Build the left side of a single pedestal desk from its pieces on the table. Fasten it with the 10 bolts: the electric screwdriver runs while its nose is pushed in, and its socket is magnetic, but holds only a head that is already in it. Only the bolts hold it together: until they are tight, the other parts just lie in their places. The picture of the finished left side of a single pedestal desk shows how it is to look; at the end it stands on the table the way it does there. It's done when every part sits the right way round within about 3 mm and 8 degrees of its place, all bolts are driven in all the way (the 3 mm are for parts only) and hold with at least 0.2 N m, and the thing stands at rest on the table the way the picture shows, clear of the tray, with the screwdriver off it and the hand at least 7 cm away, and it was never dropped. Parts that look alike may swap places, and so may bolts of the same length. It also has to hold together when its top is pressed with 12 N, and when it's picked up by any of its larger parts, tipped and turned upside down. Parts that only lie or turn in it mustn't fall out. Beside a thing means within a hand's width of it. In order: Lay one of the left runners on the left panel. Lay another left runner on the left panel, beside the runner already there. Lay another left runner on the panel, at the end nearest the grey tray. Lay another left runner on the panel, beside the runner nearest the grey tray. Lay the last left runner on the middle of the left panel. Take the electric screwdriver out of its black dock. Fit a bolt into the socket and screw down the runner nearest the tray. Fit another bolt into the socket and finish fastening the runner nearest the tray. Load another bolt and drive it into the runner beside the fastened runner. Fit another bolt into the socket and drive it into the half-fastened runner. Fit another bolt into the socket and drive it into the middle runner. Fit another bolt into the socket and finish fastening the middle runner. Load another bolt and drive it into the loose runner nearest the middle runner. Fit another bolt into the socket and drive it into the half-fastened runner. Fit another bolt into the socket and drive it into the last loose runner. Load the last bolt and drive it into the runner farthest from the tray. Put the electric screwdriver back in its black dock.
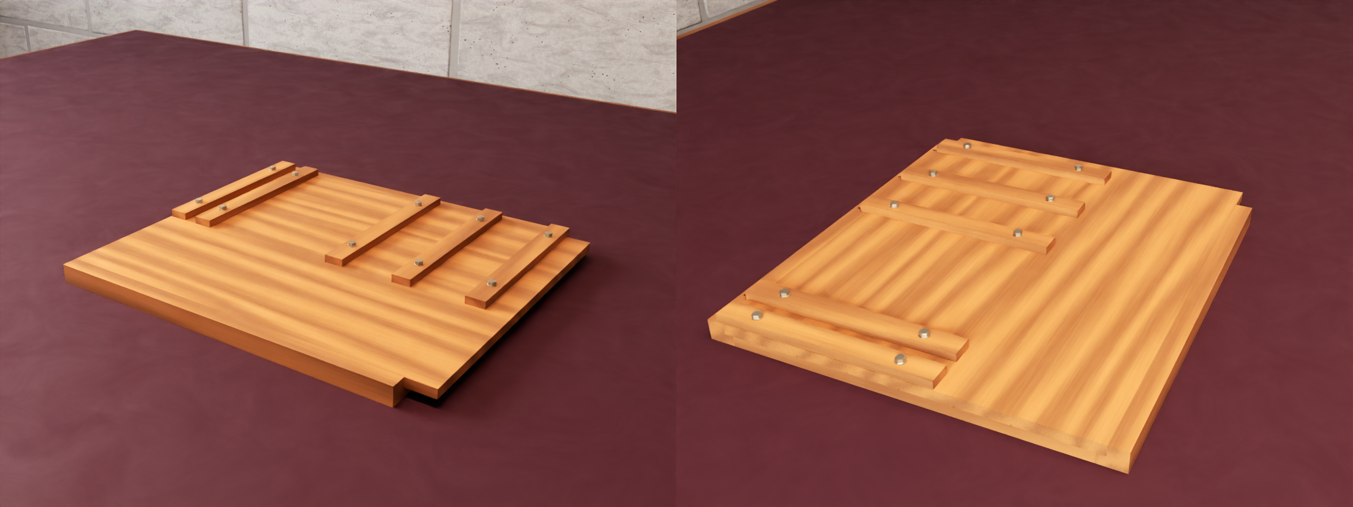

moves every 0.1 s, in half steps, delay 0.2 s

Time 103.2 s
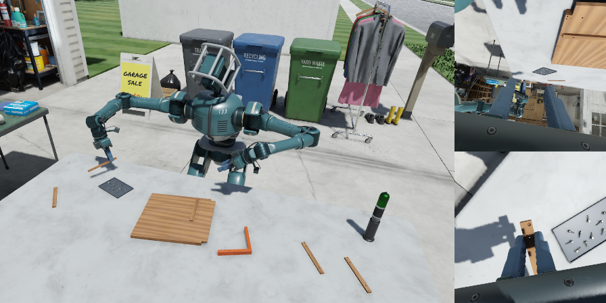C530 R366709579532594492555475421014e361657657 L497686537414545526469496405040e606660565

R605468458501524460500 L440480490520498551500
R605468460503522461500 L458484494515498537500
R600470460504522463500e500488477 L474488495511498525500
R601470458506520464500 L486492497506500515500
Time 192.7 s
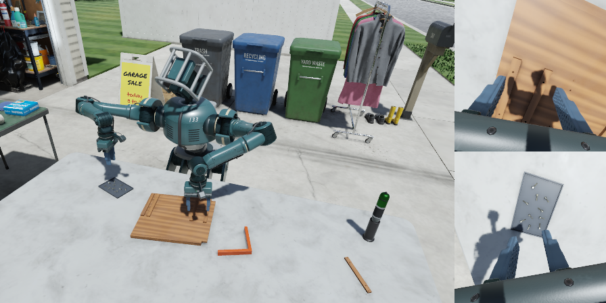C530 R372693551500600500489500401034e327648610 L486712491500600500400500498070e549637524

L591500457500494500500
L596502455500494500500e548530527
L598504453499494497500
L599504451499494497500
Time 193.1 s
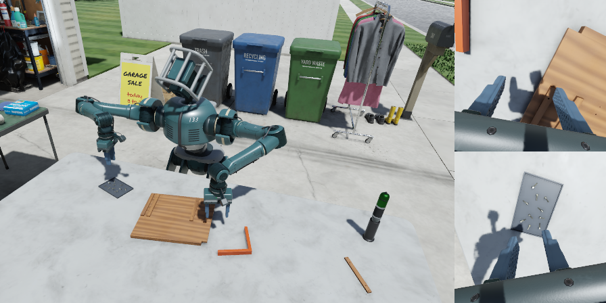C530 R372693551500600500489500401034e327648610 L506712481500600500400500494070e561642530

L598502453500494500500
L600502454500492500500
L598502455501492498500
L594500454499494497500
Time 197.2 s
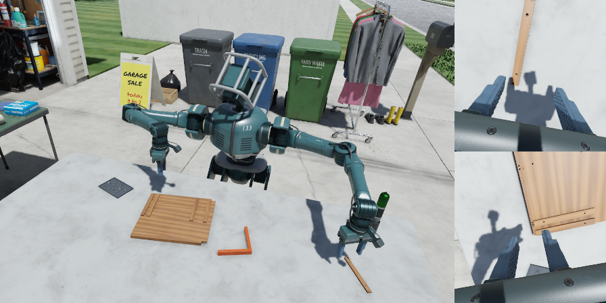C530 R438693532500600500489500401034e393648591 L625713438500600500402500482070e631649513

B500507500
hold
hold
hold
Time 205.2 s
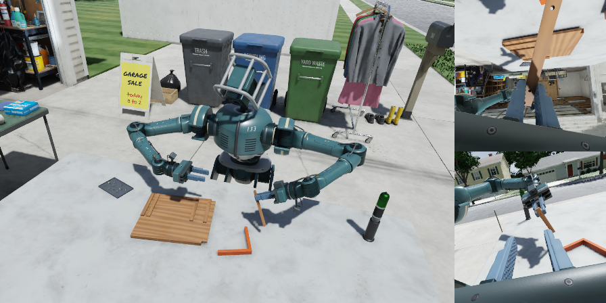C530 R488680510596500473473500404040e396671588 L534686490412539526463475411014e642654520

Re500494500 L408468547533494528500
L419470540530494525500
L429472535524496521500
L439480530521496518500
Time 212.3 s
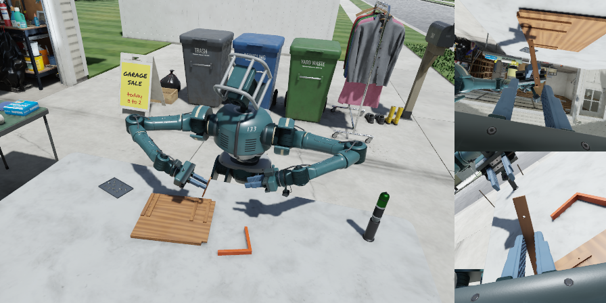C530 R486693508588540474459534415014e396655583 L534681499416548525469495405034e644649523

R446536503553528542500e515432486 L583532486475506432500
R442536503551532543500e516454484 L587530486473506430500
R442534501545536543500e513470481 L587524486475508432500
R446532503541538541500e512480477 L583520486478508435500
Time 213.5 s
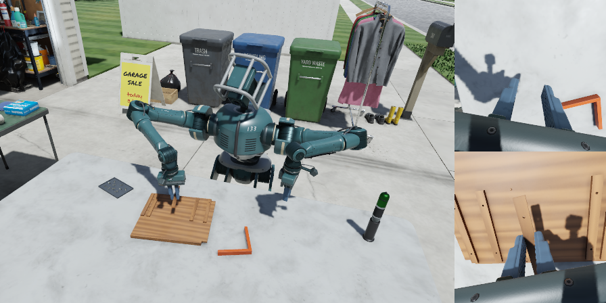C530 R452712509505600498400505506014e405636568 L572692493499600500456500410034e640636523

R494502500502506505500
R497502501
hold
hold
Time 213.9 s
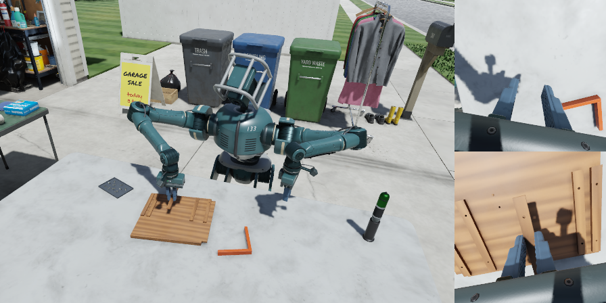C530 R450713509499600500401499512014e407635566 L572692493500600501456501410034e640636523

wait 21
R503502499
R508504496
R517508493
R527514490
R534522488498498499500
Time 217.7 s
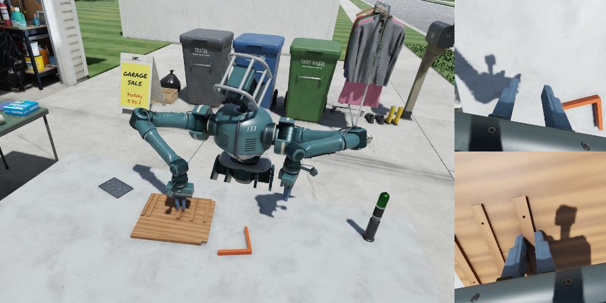C530 R460722506500600499401500511014e412638556 L572692493500600501456501410034e640636523

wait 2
R500502500
R500506500
R501510498
R503508499
R503504499
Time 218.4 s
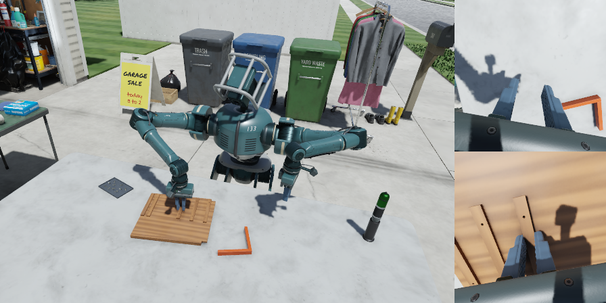C530 R460723505500600500401500511014e412639555 L572692493500600501456501410034e640636523

R502504501500500500500
R499504502
R497504501
R496504499
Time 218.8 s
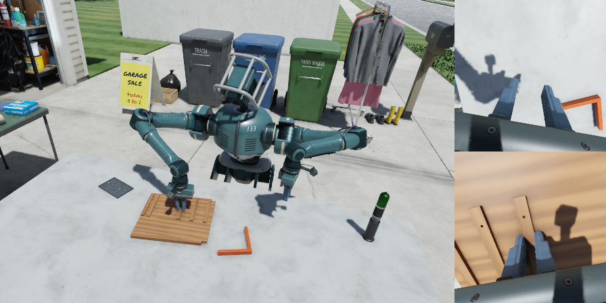C530 R460724505500600499401500512014e412639555 L572692493500600501456501410034e640636523

R499504497
R501504496
R503506499
R502506501
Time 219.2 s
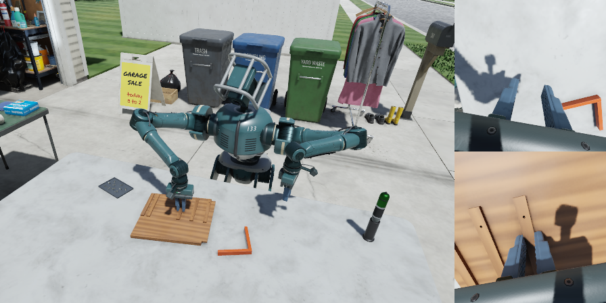C530 R460724505500600499401500512014e412639555 L572692494500600501456500410034e640636523

R500508500500500500500
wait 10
R500508500500500500515
R500508500500500500508
hold
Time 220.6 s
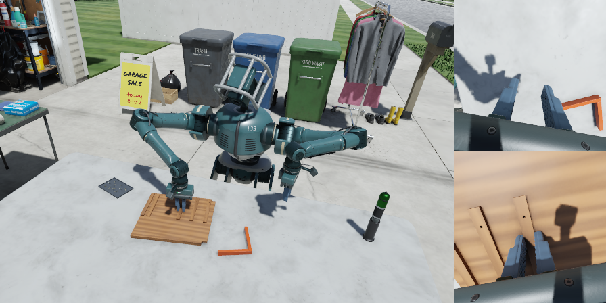C530 R460725505500600500401500512020e412640555 L572692493500600501456501410034e640636523

hold
R500502500
R500494500
R500482500
R501472498
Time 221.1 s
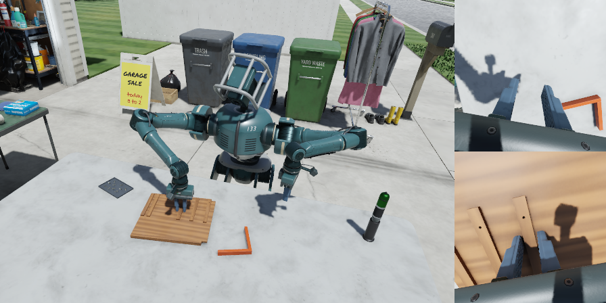C530 R460725505500600499401500512022e412639555 L572692493500600501456501410034e640636523

R501466498
R501460498
R498460499500500500538
R498464499
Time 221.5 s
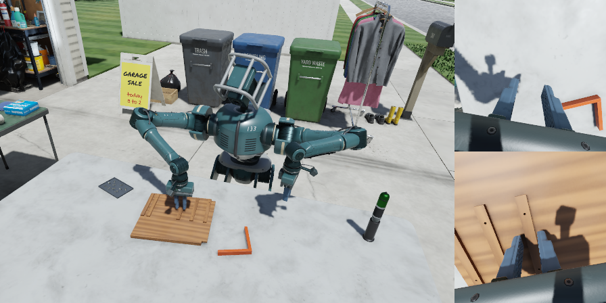C530 R460718505500600499401500512022e412637557 L572692493500600501456501410034e640636523

R499472502
R499484502
Re504490501
hold
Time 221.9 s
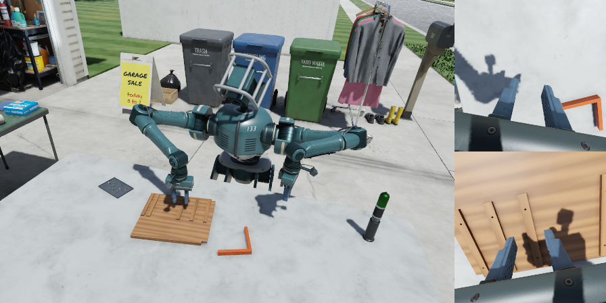C530 R460711505500600499401500512050e411635559 L572692493500600501456501410034e640636523

hold
hold
hold
hold
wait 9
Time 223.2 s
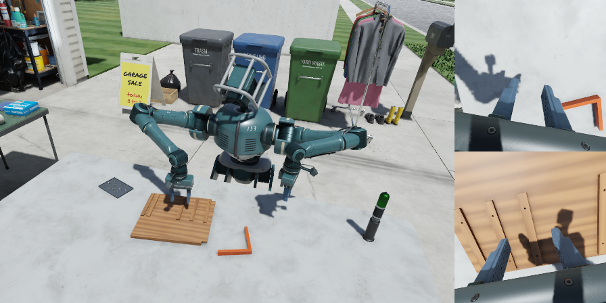C530 R460711505500600499401500512060e412633559 L572692493500600501456501410034e640636523

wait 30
R499498502500496500500 L503498497500502500524
R496496505500490500500 L511494493500504500500
R492490512500478500500 L525488488500508500500
R487484519500464500500 L541480478500512500500
R480478527500450500500 L555470468500516500500
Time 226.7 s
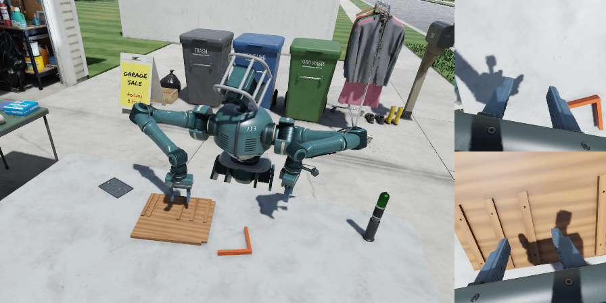C530 R459710507500600499400500503060e411634560 L574690492500600501453501412058e641637524

R473476535500438500500 L568464462500520500500
R469472542500430500500 L577458459498522499500
R469470542499426502500 L585456455498524499500
R469470542501424503500e477504554 L588456454501524498500e513506517
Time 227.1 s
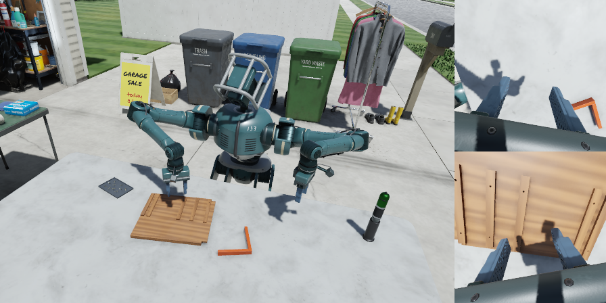C530 R454705514501600499408500461060e405635569 L588683484499600500441500419058e646642529

R469470540502424501500 L587454456501526498500
R471470543502424501500 L585452455498526499500
R471470543500426500500 L586452453498524499500
R473472537500434500500 L584454453501524498500
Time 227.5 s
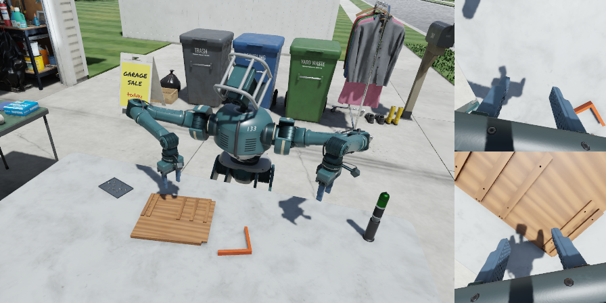C530 R447699523500600499443500418060e400637581 L607673475499600500427500432058e648643532

R477476530502442501500e491508539 L582456452499524497500
R483482519502456501500 L574460456499522497500e485472488
R489488513502472501500 L564464461499520497500
R493494508500484500500 L546472471499514497500
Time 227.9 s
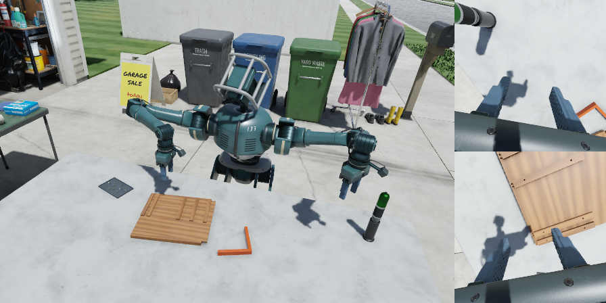C530 R442693529500600499482500402060e398640590 L624664465499600501417499445058e646640530

L530482481499510497500
L517488489
hold
hold
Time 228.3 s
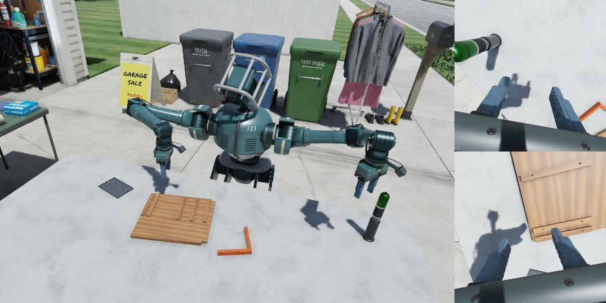C530 R441692531500600499489499401060e397640592 L632659461500600500412500452058e644636528

L500500500500500500500
hold
hold
hold
B495504500
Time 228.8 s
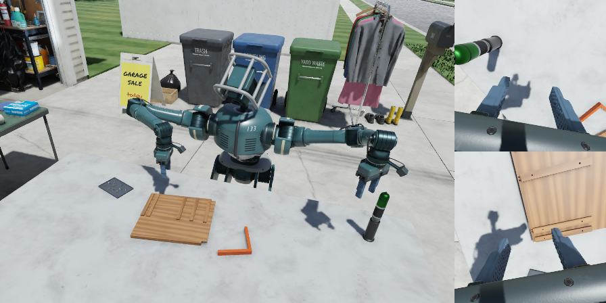C530 R441693530500600499489500401060e397640591 L632659461500600500412500452058e644636528

B484511500
B472519501
B462525501
B458529501
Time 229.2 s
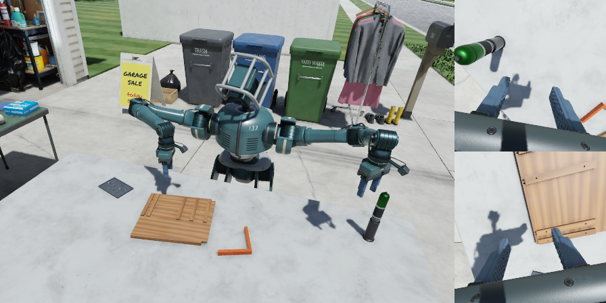C530 R446693535501600500489500401060e403640596 L637659465500600500412500452058e649636532

B458529501
B463525501
B473518500
B486510500
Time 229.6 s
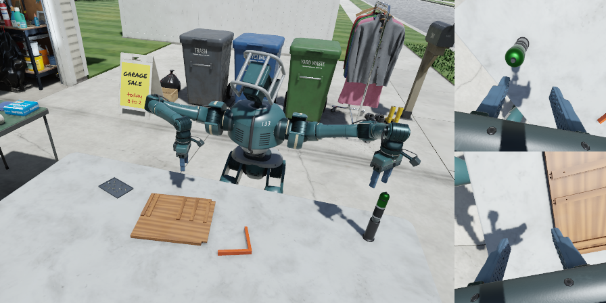C530 R463692548500600499489499401060e419640609 L655659479500600500413500451058e666636546

hold
L497500497
hold
hold
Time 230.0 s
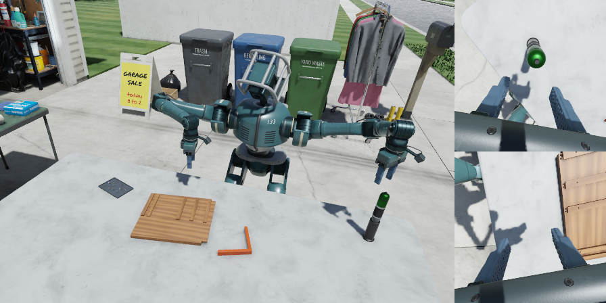C530 R466693551500600499489500401060e423640612 L657659482500600500413500452058e669636549

hold
hold
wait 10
L501504496
L506508489
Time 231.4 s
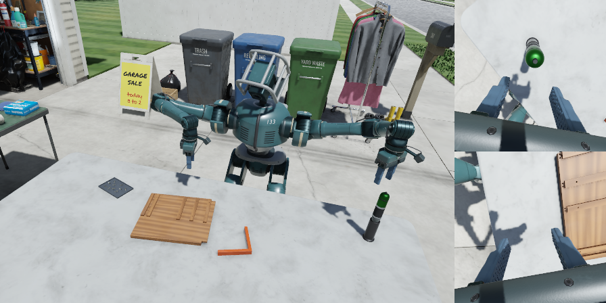C530 R466693551500600499489500401060e422640612 L657659482500600500413500451058e669636549

L511516480
L513526475
L513538475
L512546479
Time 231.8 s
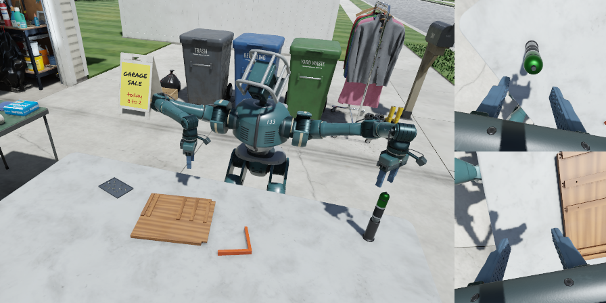C530 R466693551500600499489500401060e422640612 L659662478500600500413500452058e668636547

L508556484
L503566491
L501568496
L502562501
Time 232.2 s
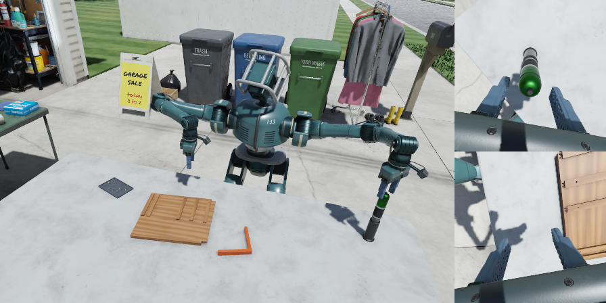C530 R466693551500600499489500401060e422640612 L661674475500600500413500451058e669640546

L502552501
L502542501
L500528500
L500516500
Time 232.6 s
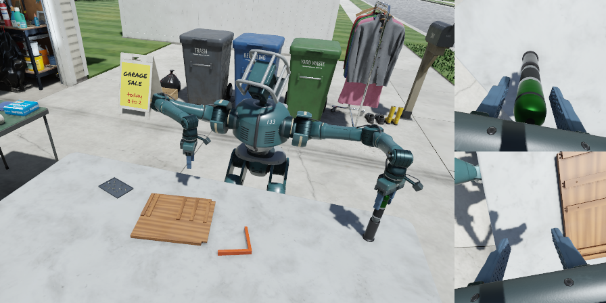C530 R466693551500600499489500401060e422640612 L661686475500600500412500452058e671645548

L500506500
hold
hold
L500500500500500500460
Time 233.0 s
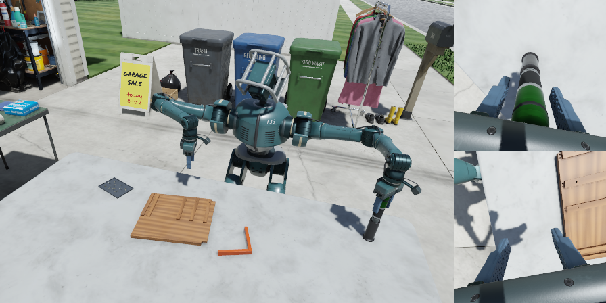C530 R466693551500600499489500401060e422640612 L661688475500600500413500451058e672646548

L500500500500500500460
L500500500500500500460
L500500500500500500460
L500500500500500500461
hold
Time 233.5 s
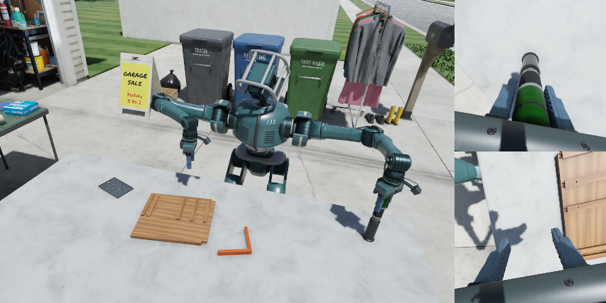C530 R466693551500600499489500401060e422640612 L661688475500600500413500452035e672646548

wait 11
R500500500500500500530
R501504498500504500500 L499498502
R501512498500510500500 L499494502
R502524494500520500500 L499486502
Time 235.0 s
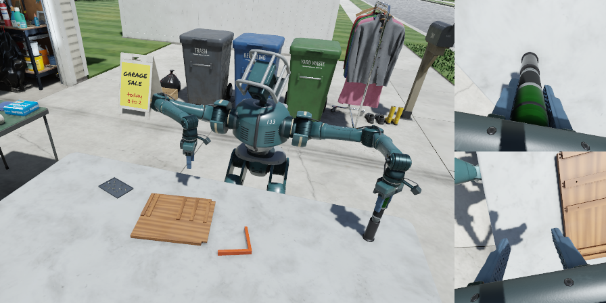C530 R466693551500600499489500401069e422640612 L661688475500600500413500451035e672646548

R501538492500532500500 L501476503
R502548488500542500500 L499462502
R503552484500548500500 L498450499e491476495
R503546484500544500500 L499440497
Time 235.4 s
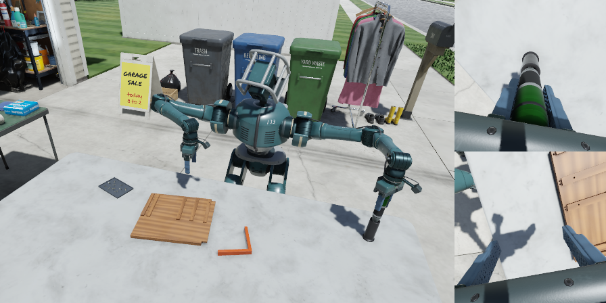C530 R467699549500600500471500404090e422642609 L662685475500600500413500451035e671645548

R503542486500536500500 L499432497
R501528492500522500500 L498428499
R499514497500510500500 L497428501
R498504499498504499500 L494434506
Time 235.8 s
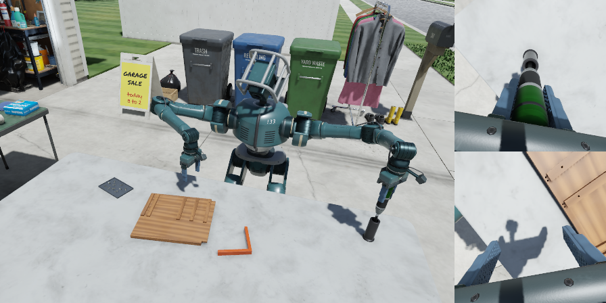C530 R468708546500600500444500417090e423643605 L661672475500600500413500451035e668639546

L487442513
R500500500500500500500 L478454520
L470468526e504490514
L461484533
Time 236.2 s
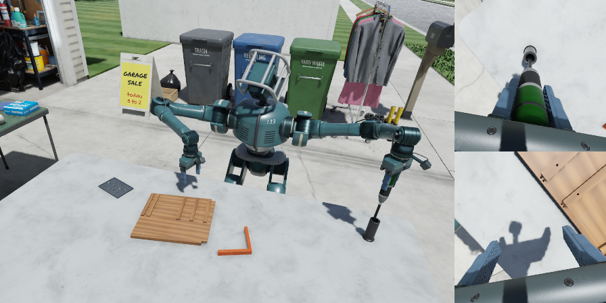C530 R467709546500600499442500419090e423643605 L659659477500600500413500451035e666635545

L450494540500496500500
L440502545500490500500
L433506547502486501500e513508517
R499500502 L424510548502480501500
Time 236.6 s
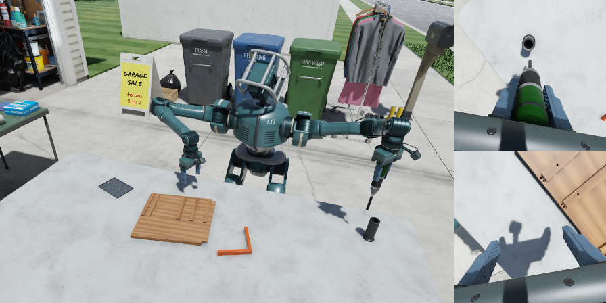C530 R467709546500600500442500419090e423643605 L650657484501600500414500450035e669636549

L414516549502474501500
L409518549499472502500
L412520548499472502500e497492501
L412518548502470501500
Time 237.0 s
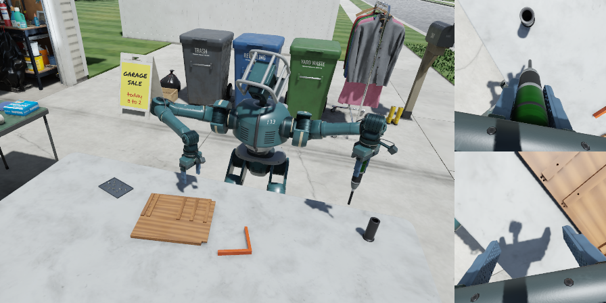C530 R467709546500600500442500419090e423643605 L633660494501600500423501437035e671637551

L407518549502468501500
L409518549500470500500
L416516547499472502500e480472489
L428512543501474503500
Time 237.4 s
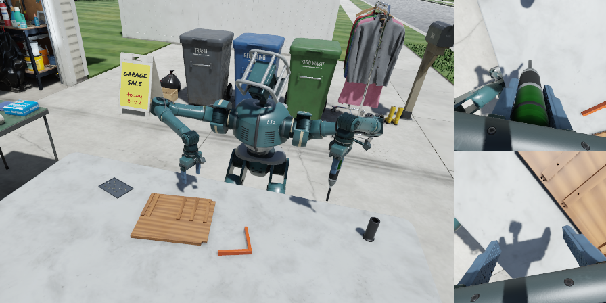C530 R467709546500600500442500419090e423643605 L614664504501600500438500421035e668633549

L437510536501478503500
L451506526500484500500
L469504517500490500500
L484500509
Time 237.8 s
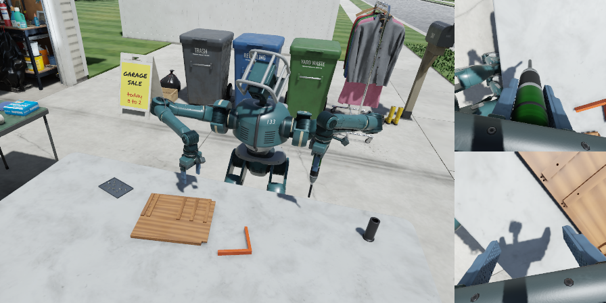C530 R467709546500600500442500419090e423643605 L600667513500600500453500412035e664628547

hold
hold
hold
hold
